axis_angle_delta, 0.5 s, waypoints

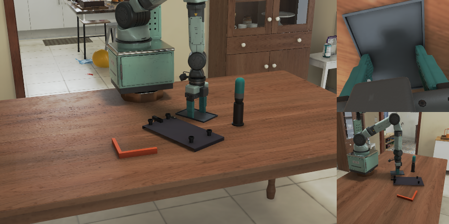R 320 144 15, 0 0 -100, 50 -86 0, 68. Camera 1975 -529 685, -89 30 -35, 32 95 -1

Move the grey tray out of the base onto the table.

position: 0.0 0.1 1.3; rotation: 0.98 0.18 0.12 0.3; gripper: 6.4
